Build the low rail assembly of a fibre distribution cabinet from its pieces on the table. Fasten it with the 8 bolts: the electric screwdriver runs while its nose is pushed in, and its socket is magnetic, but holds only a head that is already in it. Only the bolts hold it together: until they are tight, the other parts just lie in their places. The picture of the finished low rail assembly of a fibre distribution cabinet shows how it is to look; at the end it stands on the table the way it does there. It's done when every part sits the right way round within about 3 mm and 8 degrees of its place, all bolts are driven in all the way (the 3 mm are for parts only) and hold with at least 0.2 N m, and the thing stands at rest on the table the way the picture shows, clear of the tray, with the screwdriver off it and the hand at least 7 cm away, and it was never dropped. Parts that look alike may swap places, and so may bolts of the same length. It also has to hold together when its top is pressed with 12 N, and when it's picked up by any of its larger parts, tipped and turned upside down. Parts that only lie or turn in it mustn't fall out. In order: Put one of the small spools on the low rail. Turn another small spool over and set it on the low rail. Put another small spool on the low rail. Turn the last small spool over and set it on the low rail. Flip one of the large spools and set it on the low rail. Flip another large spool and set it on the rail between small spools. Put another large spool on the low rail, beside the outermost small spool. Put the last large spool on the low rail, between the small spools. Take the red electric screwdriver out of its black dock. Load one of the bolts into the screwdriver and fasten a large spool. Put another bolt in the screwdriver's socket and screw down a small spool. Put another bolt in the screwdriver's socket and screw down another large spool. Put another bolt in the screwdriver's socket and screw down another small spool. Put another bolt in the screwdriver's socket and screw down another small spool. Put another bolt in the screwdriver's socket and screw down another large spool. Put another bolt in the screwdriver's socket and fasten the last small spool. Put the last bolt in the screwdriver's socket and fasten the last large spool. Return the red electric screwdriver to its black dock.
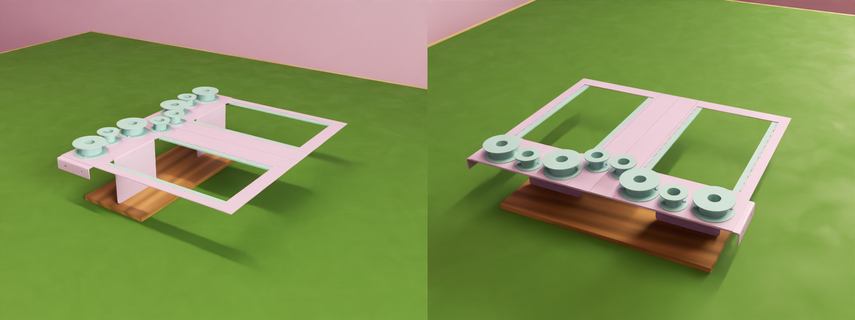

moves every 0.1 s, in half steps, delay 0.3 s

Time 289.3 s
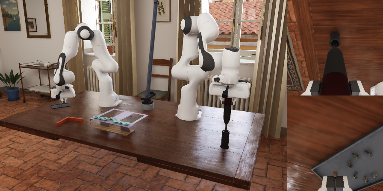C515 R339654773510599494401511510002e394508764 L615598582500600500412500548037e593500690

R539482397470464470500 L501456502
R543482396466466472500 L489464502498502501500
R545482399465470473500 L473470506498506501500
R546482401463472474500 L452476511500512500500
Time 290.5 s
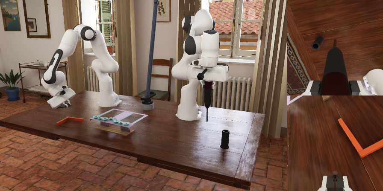C515 R370642708573556461439530427002e393513754 L582581591500600500427500569037e598500706

R558482407456490481500 L391490528501524502500
R562482410459492482500 L391488525501522502500
R562484410465496488500 L393488524501522502500
R560490411474498491500 L396488525500524500500
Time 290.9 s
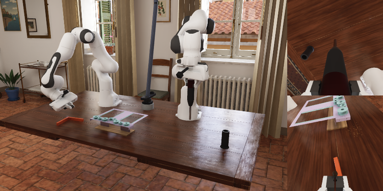C515 R381639690583536457449514415002e391518747 L562580597500600500439500579037e598500708

R561494412483500492500 L399488525500524500500
R565492415489500495500 L398488524500522500500
R568488415 L396490522501522502500
R569486417 L396490522501522502500
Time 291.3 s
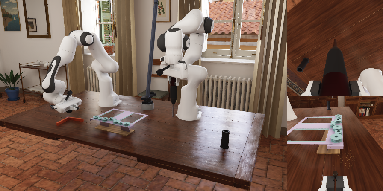C515 R396636670587520455453501412002e391522740 L537578603501600500455500589037e595500706

R573486419 L399492522498522501500
R576488420 L398494528498522501500
R579490420e535508474 L398496531500522500500
R581494421 L396492532500518500500
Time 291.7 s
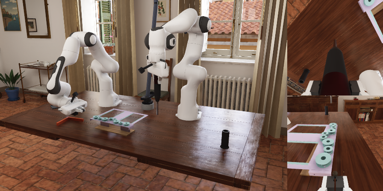C515 R409634655587519455454501411002e396523736 L518576607500600500468500595037e589499701

R582494425 L395490530501514502500
R573492436 L396490529501508502500
R559492448 L401492529500504500500
R540494463 L399492530
